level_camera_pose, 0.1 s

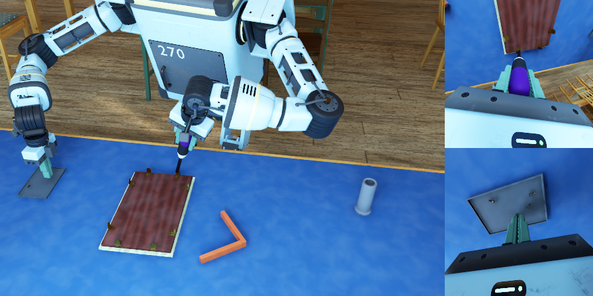R -555 848 1039, 0 100 0, 17 0 99, 2. L -106 691 984, -23 92 32, -87 -34 36, 32. Base. Camera 878, 0 59 81, 100 0 0
R361712510500600500517500599002 L473673496477592532413466536032 B500500500

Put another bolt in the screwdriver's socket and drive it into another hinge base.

R361711510500600500517500599000 L473672496477592532413466536000
